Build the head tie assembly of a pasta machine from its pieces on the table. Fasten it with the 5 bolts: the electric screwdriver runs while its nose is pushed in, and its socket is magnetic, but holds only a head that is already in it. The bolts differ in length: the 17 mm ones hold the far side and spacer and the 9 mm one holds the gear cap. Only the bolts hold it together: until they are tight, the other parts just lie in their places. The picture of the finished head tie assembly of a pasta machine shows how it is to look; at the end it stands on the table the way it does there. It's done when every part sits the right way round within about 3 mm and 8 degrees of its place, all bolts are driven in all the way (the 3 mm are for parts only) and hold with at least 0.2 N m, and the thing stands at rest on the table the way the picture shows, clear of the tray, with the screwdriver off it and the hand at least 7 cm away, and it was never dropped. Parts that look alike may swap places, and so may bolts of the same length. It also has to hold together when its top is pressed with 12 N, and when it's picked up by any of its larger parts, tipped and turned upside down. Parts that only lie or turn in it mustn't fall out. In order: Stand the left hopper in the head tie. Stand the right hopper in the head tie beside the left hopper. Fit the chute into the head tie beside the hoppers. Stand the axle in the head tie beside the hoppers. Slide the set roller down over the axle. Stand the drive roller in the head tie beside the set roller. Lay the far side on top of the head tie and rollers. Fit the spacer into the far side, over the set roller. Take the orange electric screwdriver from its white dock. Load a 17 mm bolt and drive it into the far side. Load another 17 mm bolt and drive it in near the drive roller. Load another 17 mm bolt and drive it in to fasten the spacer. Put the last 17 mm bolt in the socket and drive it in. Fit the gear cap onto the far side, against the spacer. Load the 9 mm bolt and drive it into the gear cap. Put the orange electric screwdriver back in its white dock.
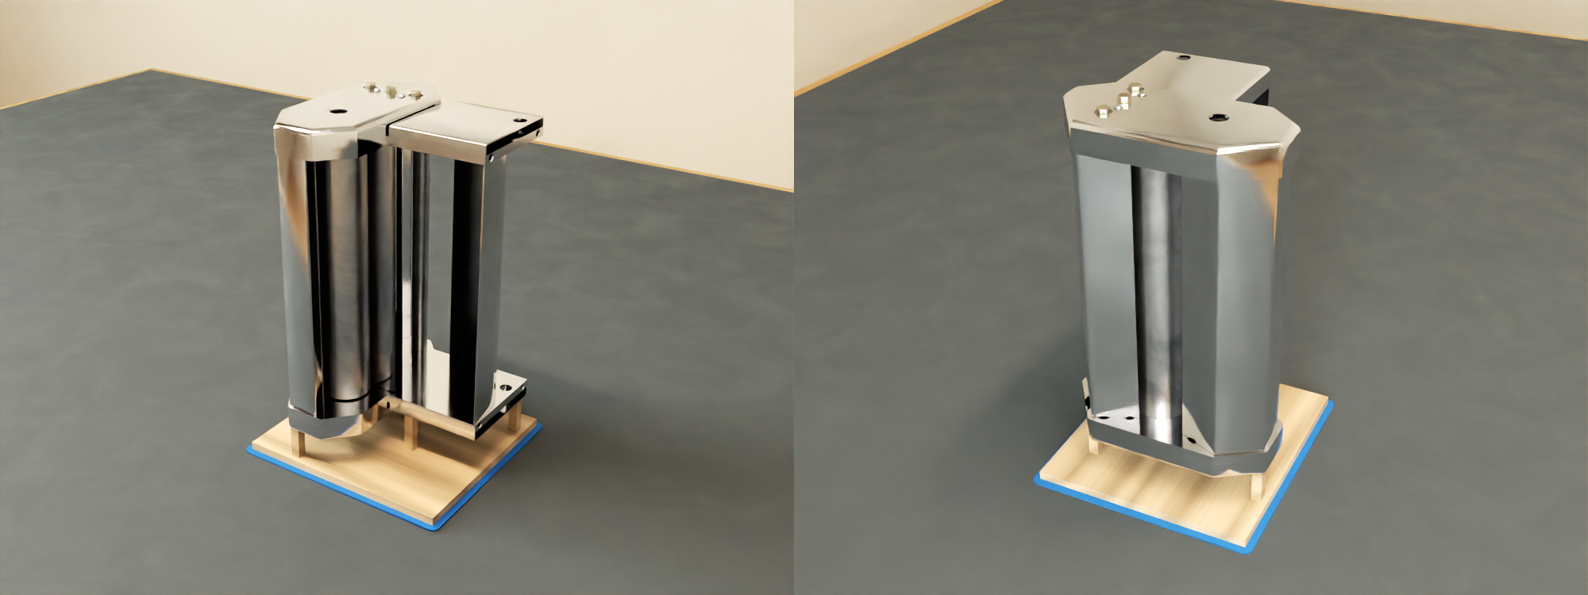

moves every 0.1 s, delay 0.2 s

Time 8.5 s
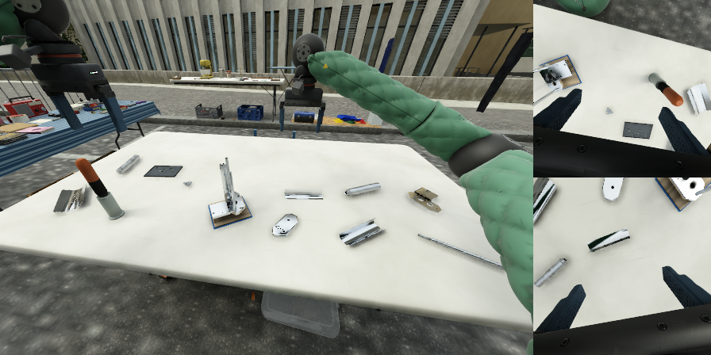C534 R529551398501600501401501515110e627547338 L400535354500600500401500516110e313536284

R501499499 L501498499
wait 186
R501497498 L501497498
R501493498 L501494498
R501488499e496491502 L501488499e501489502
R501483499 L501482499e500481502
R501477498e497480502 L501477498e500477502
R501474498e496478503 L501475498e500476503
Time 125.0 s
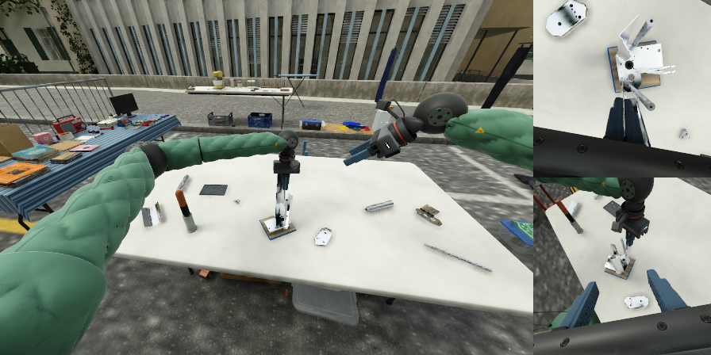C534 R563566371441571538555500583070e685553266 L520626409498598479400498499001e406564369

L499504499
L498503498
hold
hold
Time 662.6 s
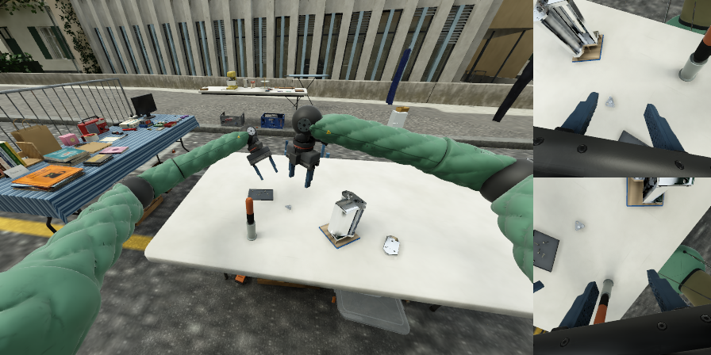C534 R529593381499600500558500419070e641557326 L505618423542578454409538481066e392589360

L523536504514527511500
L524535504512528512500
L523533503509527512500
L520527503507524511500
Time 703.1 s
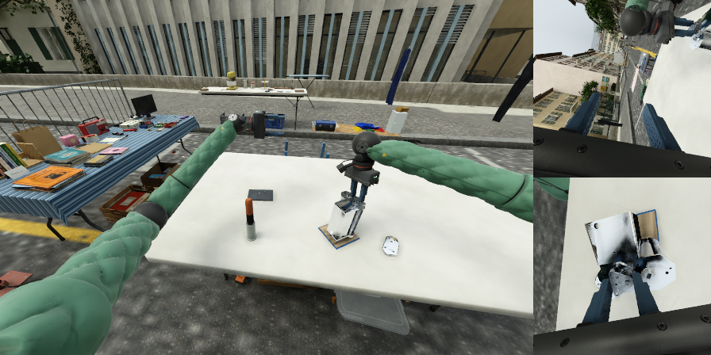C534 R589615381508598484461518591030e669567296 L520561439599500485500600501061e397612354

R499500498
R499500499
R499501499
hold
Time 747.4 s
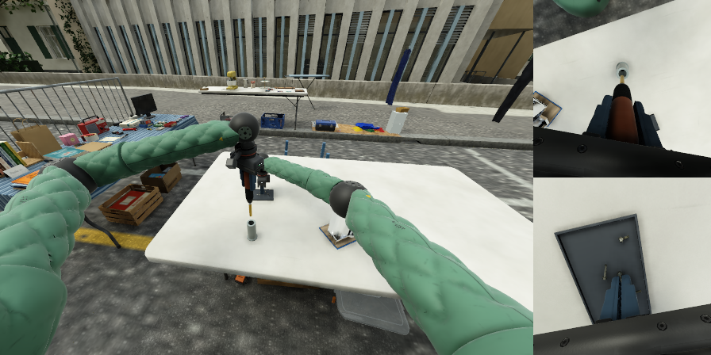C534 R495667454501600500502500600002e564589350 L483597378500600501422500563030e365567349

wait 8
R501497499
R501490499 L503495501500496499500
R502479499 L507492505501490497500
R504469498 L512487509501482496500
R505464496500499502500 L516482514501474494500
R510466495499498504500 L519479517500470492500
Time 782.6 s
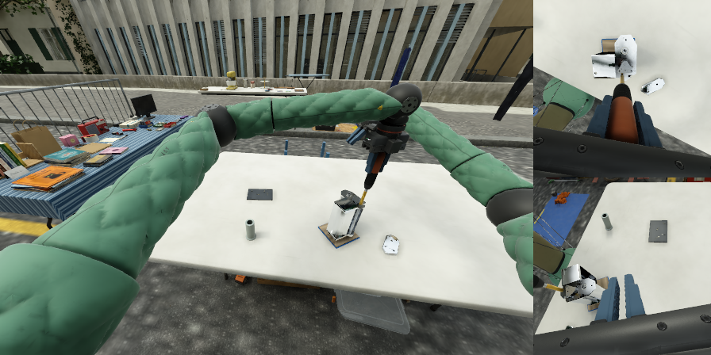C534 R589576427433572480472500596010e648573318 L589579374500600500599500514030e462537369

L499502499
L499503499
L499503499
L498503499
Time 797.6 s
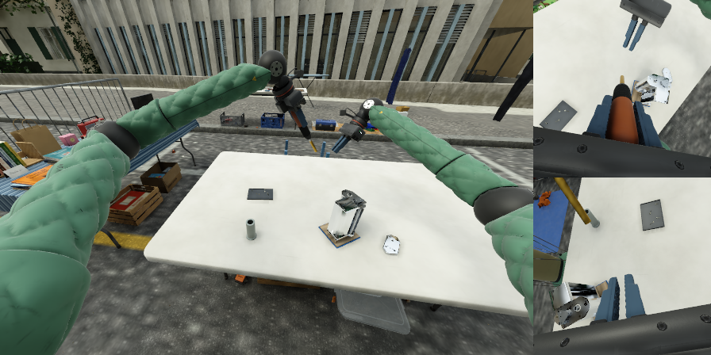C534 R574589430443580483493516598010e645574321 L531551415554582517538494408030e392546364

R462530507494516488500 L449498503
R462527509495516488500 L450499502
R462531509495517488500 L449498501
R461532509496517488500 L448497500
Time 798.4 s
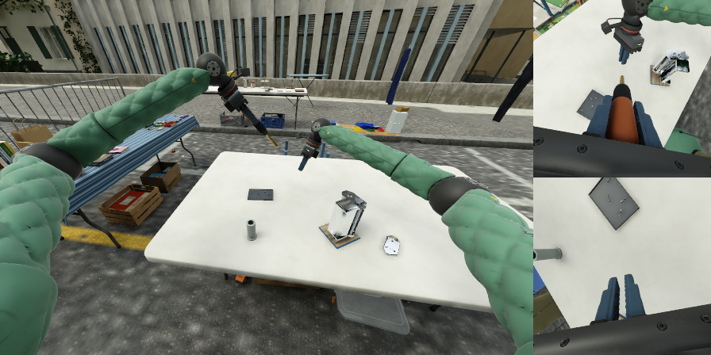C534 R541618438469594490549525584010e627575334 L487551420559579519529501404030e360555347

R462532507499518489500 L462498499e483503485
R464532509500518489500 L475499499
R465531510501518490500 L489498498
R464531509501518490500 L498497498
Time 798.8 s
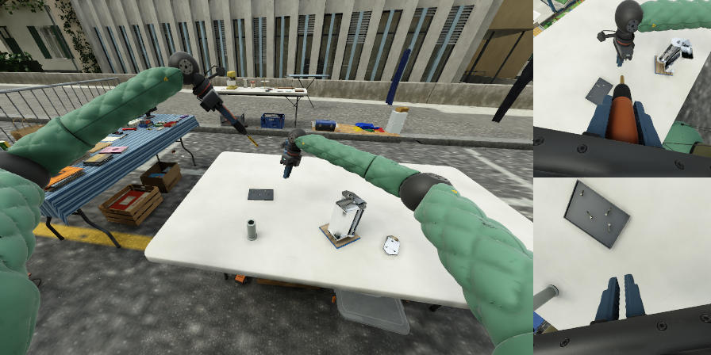C534 R524632442483598494573517566010e612577342 L468550420559579519529501404030e348556337

R469527507502516491500
R474523505502513493500
R482522503502510495500
R488523502502507497500
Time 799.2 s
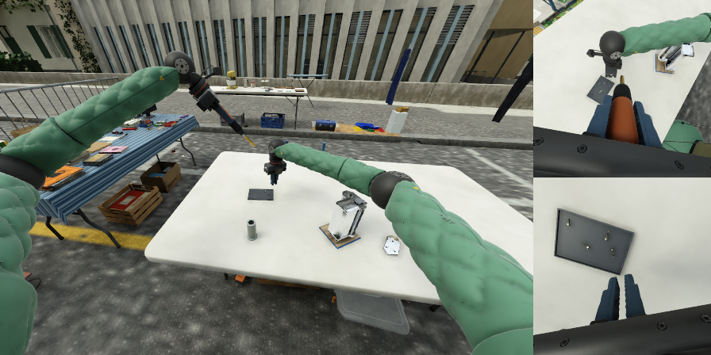C534 R509646447496600498589504544010e593579348 L467550420559579519529501404030e346556335

R493522501
R498516500 L501498499
R500511498500500500500
R501507497
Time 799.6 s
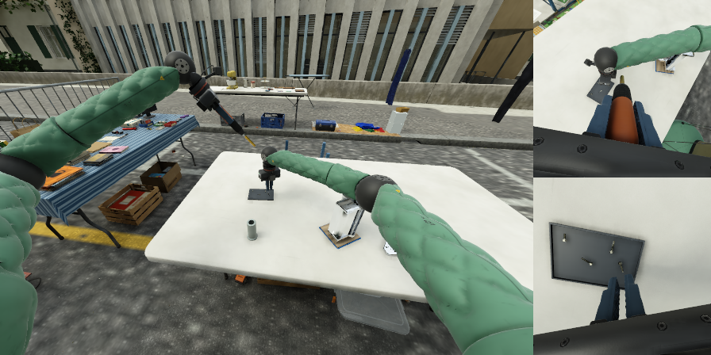C534 R505656448500600499593500537010e584583349 L467550420559579519529501404030e346556335

R501505497
R501504498
hold
hold
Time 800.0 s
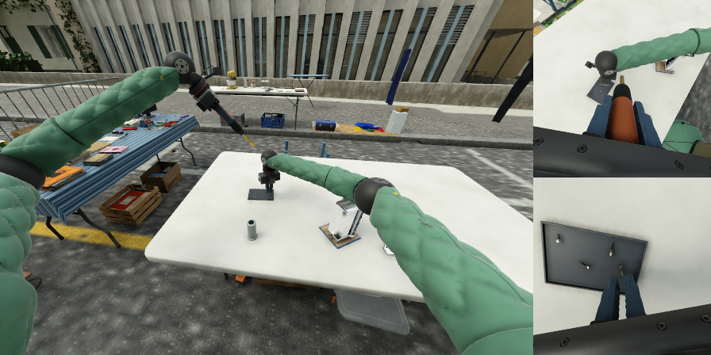C534 R504660448500600499593500537010e583585349 L467550420559579519529501404030e346556335

hold
hold
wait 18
R501503498
R501509498501499500500
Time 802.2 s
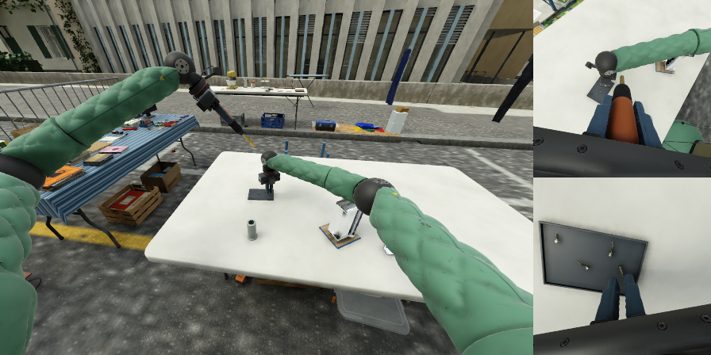C534 R504661448500600499593500537010e583586349 L467550420559579519529501404030e346556335

R501511498
R501509498
R501506498
hold
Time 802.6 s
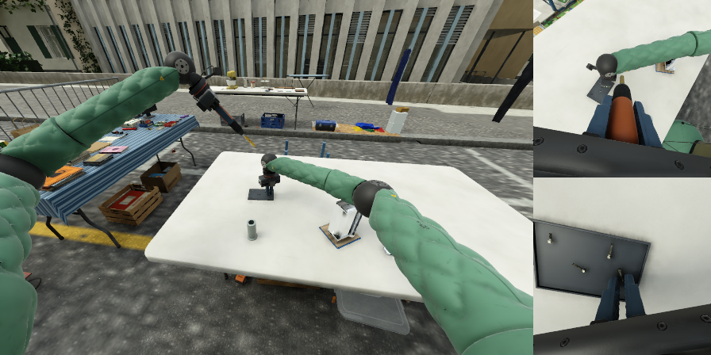C534 R505665448501600500593500538010e582587348 L467550420559579519529501404030e346556335

hold
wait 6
R501499499
R501500499
R501500498
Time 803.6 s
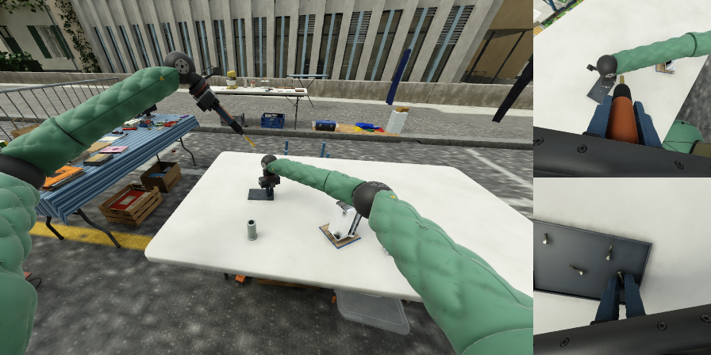C534 R505666448501600500593500538010e582588348 L467550420559579519529501404030e346556335

R501500498
R501501498
R501498498
hold
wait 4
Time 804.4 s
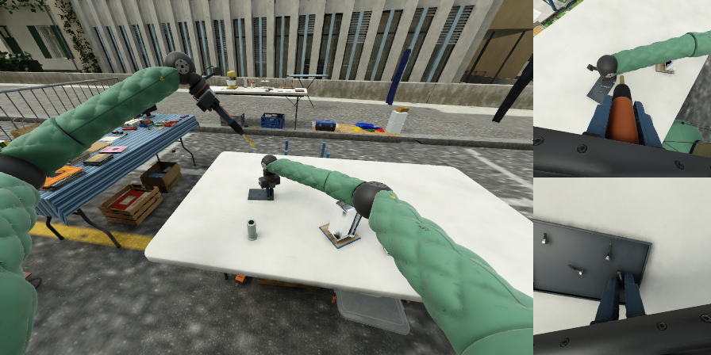C534 R505667447501600500593500538010e582589348 L467550420559579519529501404030e346556335

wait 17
R500498499
R500497500
hold
R501498499
R501499498
hold
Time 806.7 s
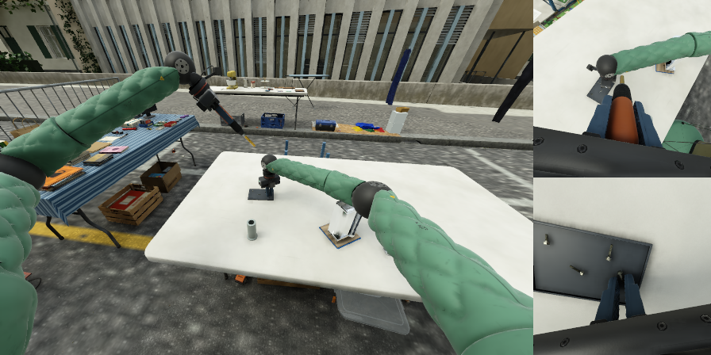C534 R505666448501600500593500538010e582588348 L467550420559579519529501404030e346556335

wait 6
R501498499500500500490
hold
hold
hold
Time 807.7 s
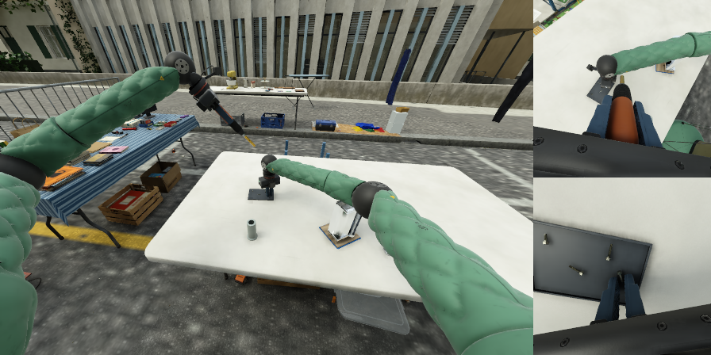C534 R505666448501600500593500538003e582589348 L467550420559579519529501404030e346556335

hold
hold
hold
hold
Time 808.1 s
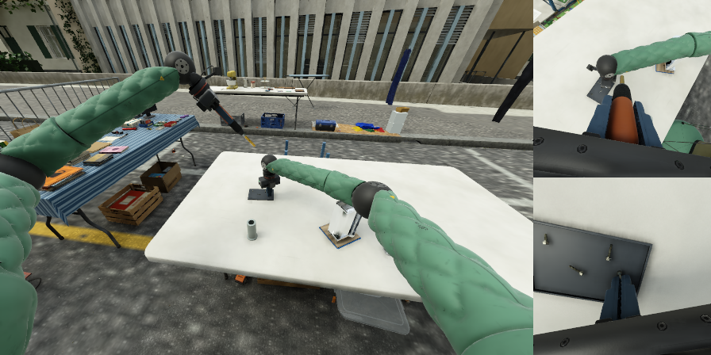C534 R505666448501600500593500538002e582588348 L467550420559579519529501404030e346556335

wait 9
R500490498
R500477499
R502467499500498501500
R504463497499496502500
R509464496499493504500
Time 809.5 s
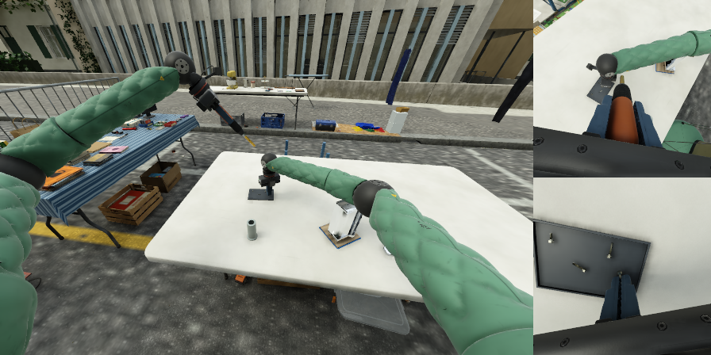C534 R505662448501600500593499537002e583586348 L467550420559579519529501404030e346556335

R515467495498488507500
R523466493498483510500 L509498498
R530465490499478512500 L520498498
R535463488500475514500 L534498499
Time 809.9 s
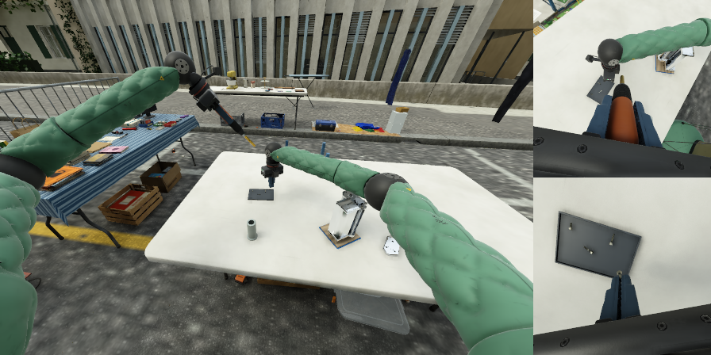C534 R508647447495600498587506548002e591580348 L467550420559579519529501404030e346556335

R536462488501474516500 L543499499
R536462488502474516500 L550500498
R536463488503474516500 L552500497
R536463487505475517500 L552498497e537498527
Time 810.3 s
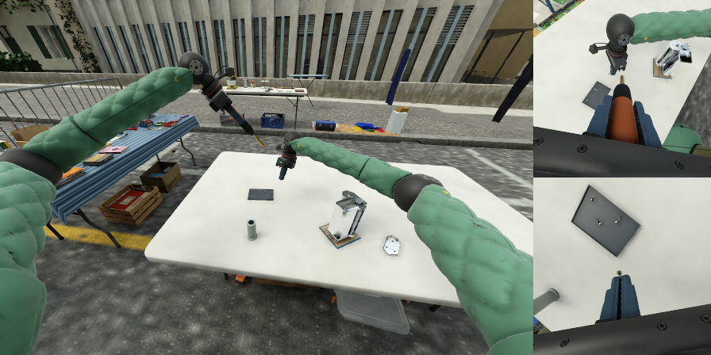C534 R522632442476597493562520576002e610579342 L480551420559579519529501404030e354556342

R536463487506476517500 L551496497
R535463486507477517500 L551496497
R535463485508477518500 L552497498
R533465486509479517500 L548497499
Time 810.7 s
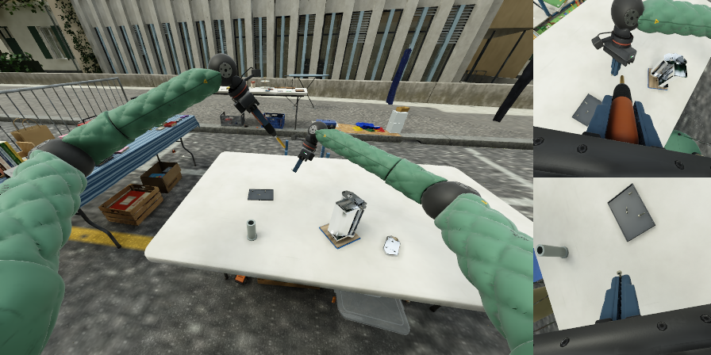C534 R537616437457589488523524594002e626580334 L502551419559579519529501404030e367554352

R530468489509482515500 L541498499
R524474492507486512500 L531500500
R518479494505490509500 L524505501
R511485495504493507500 L517508503
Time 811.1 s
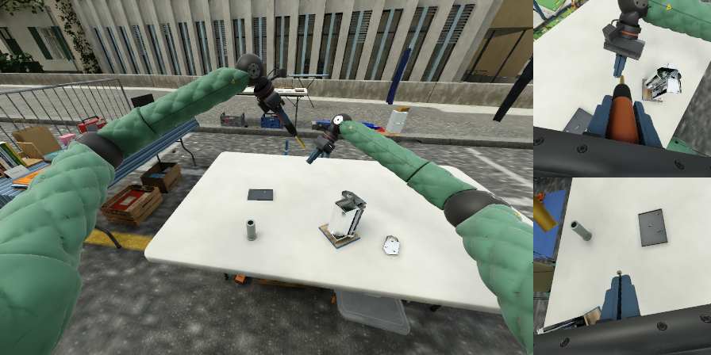C534 R551602432440578483488512599002e635582327 L522551419559579519529501404030e382553360

R508489496503495505500 L511510504
R506491496502496503500 L507508502e511505504
R504492497502497502500e494503504 L505506500
R501494497 L503503499e508506503
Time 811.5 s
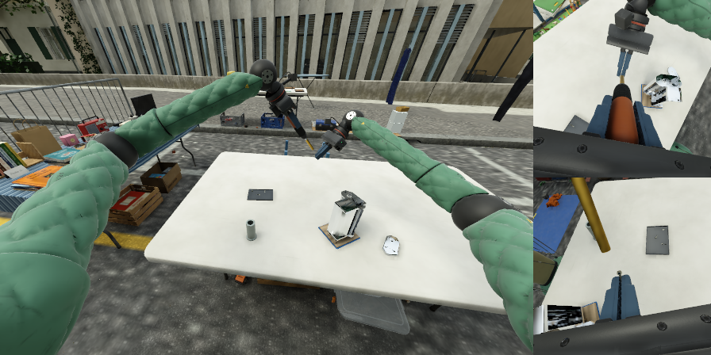C534 R558595430434572480475503597002e638582324 L531555421559579519529501404030e389554363

R500498498500500501500 L502503499
L500497499
hold
hold
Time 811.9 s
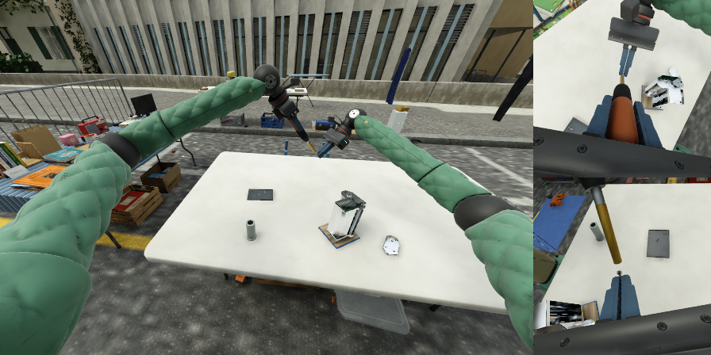C534 R559593429433571480472501596002e639582324 L533558421559579519529501404030e390554364

hold
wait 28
R498497499
R496494498
R494492498
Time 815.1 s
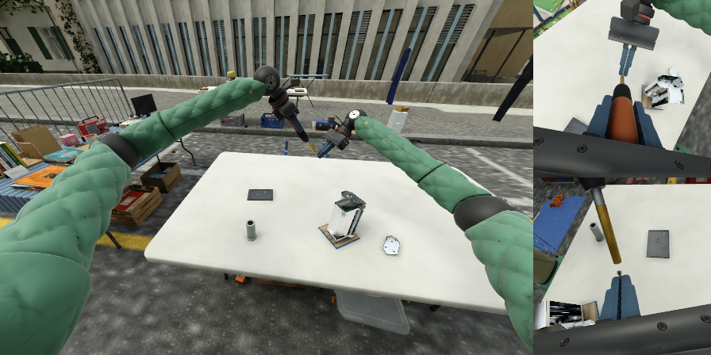C534 R559594429432571480472501596002e639583324 L533559421559579519529501404030e390555364

R495492498
R496493498
R497494498
L500498499
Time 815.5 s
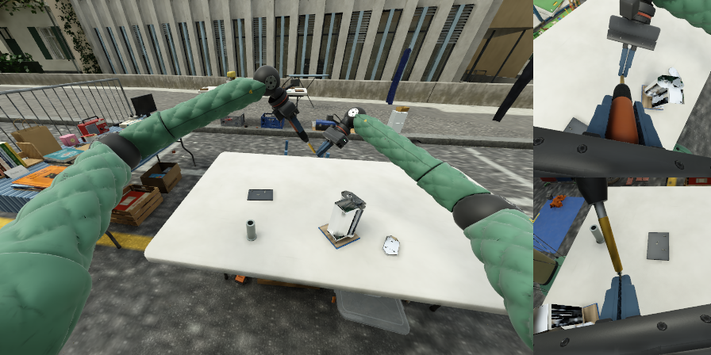C534 R557591429433571480472501596002e639582324 L533559421559579519529501404030e390555364

R497496498
R497496498
R498495498
R498494499
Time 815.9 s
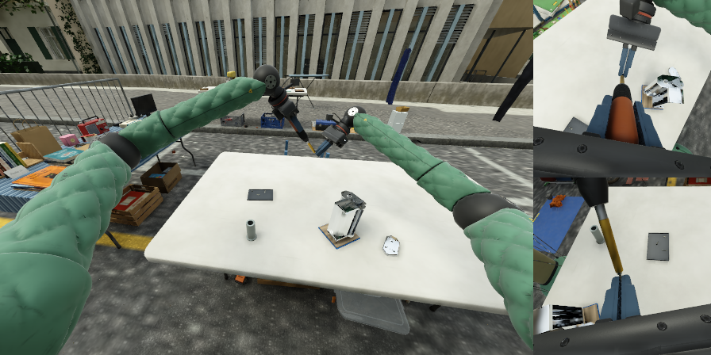C534 R557591429433571480472501596002e639582324 L533558421559579518529501404030e390555364

hold
R496495499
R496495498
R496494497
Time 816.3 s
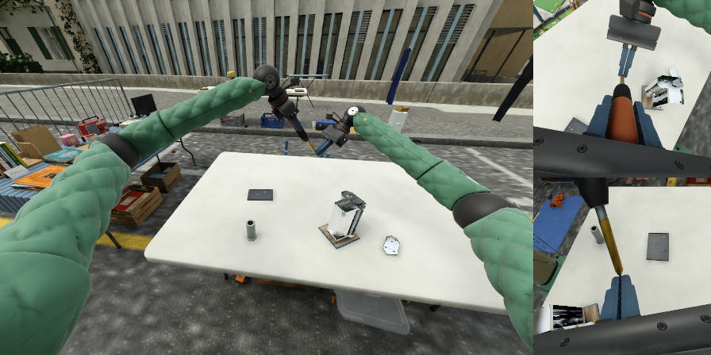C534 R556590429433572480472501596002e639581325 L533558421559579519529501404030e390555364

R497494497
R497494497
hold
R499497498
